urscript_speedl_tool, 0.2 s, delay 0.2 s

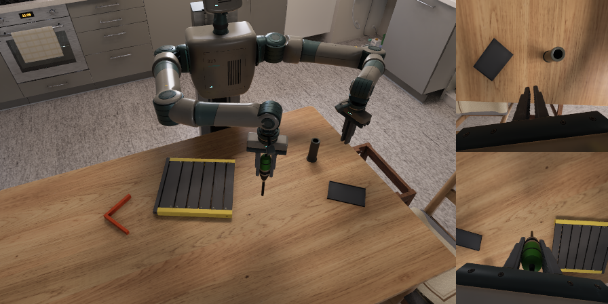R 114 895 787, 0 100 1, -99 0 15, 37. L 477 972 1032, 0 100 1, -53 0 85, 10. Base. Camera 1114, -1 71 71, 100 2 0

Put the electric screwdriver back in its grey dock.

speedl(in_tool([0.000, 0.000, 0.000, 0.00, 0.00, 0.00]), a=5) # right
rq_move(202) # right
speedl(in_tool([0.000, 0.000, 0.000, 0.00, 0.00, 0.00]), a=5) # left
rq_move(235) # left
set_base([0.000, -0.034, 0.60])
